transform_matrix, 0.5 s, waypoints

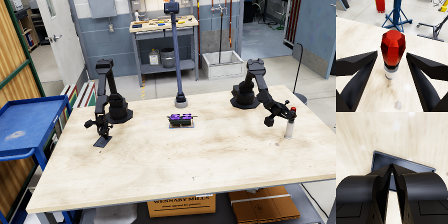R 337 -525 15, 0 -1 -100, 100 -3 0, 2. L 515 578 162, -22 79 -56, 96 26 -1, 52. Camera 1719 -132 1003, -85 1 -52, 7 99 -9
right matrix: 0.032 0.999 0.003 0.337 0.999 -0.032 -0.007 -0.525 -0.007 0.003 -1.000 0.015; gripper: 0.002
left matrix: -0.140 0.965 -0.223 0.515 0.547 0.263 0.795 0.578 0.825 -0.011 -0.565 0.162; gripper: 0.052

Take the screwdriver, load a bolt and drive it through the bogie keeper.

right matrix: 0.033 0.999 0.002 0.337 0.999 -0.033 -0.006 -0.525 -0.006 0.002 -1.000 0.015; gripper: 0.000
left matrix: -0.140 0.965 -0.223 0.514 0.547 0.263 0.795 0.579 0.825 -0.011 -0.565 0.162; gripper: 0.031
